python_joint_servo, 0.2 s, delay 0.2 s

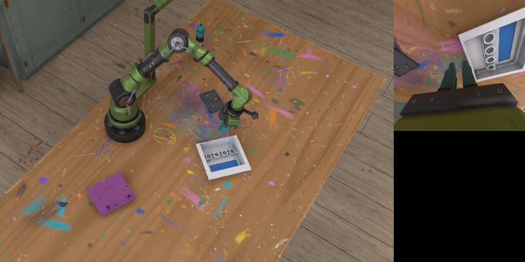R joints -58 41 -41 95 0 81 126, 359 182 71, -19 -16 -97, 65 -76 0, 18. Camera 841 -889 1657, -29 51 -81, 83 56 6
arm.servo_j([-1.008, 0.718, -0.720, 1.658, 0.003, 1.409, 2.193])
arm.gripper.move(0.018)

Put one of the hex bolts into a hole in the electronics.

arm.servo_j([-0.937, 0.796, -0.426, 1.466, -0.234, 1.808, 2.494])
